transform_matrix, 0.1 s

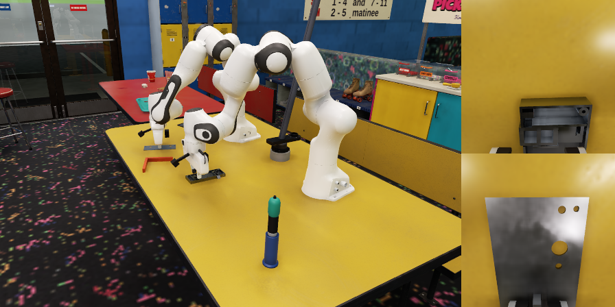R 493 -409 16, 0 0 -100, -35 -94 0, 15. L 477 45 42, -1 -1 -100, -3 -100 1, 42. Camera 1015 1326 711, -45 -81 -39, -88 48 1
right matrix: 0.937 -0.350 -0.003 0.493 -0.350 -0.937 0.003 -0.409 -0.004 -0.002 -1.000 0.016; gripper: 0.015
left matrix: 1.000 -0.028 -0.013 0.477 -0.028 -1.000 -0.007 0.045 -0.012 0.007 -1.000 0.042; gripper: 0.042

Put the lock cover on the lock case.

right gripper: 0.000
